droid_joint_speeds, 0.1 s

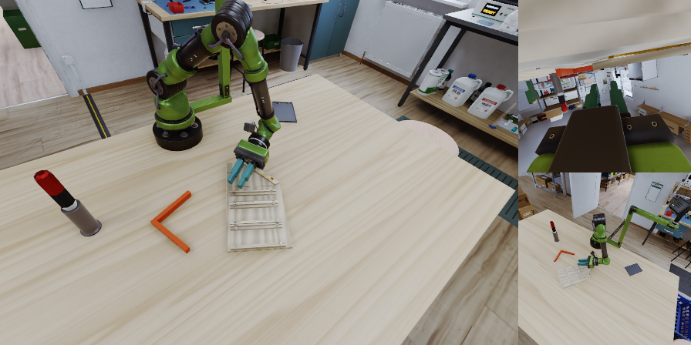R joints -23 45 20 124 -112 106 -44, 340 33 59, 42 -84 -33, 89 45 0, 22. Camera 703 -203 584, -50 44 -74, 59 80 8

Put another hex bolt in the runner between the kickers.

[-0.50, -0.30, 0.20, 0.41, -0.22, -0.02, 0.01, 0.76]
